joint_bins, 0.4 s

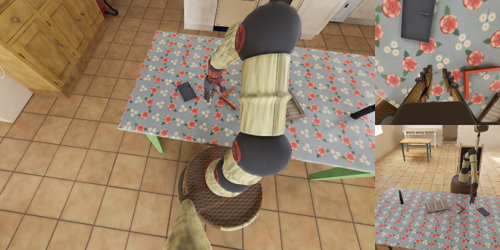R joints 16 7 38 100 0 35 -34, 503 -133 841, 1 -1 -100, 32 -95 1, 28. Torso joints 155. Base. Camera 33 171 1623, 38 -13 -91, -31 -95 0

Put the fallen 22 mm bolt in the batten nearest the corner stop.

129 127 130 131 127 126 195 22 128 128 128 128
